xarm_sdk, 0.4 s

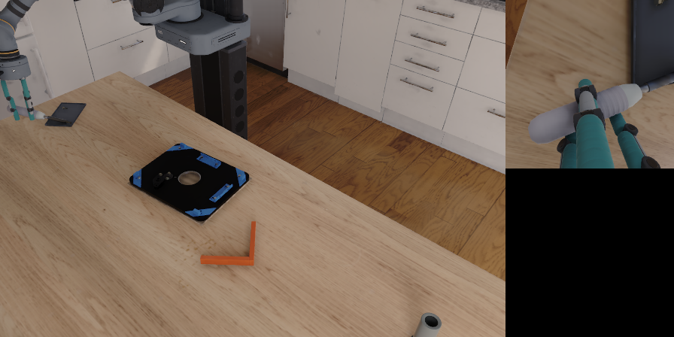R 691 -134 798, 13 15 -98, -94 33 -8, 45. Base. Camera 1112 1354 1651, -56 -53 -64, -68 73 0
arm.set_servo_cartesian([690.9, -133.6, 798.2, -175.6, 10.6, -108.5])
arm.set_gripper_position(296)
base.move(0.0, 0.0, 0.0)

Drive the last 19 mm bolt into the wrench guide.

arm.set_servo_cartesian([692.2, -135.1, 804.2, -175.3, 10.4, -108.5])
arm.set_gripper_position(201)
base.move(0.0, -0.1, 0.0)
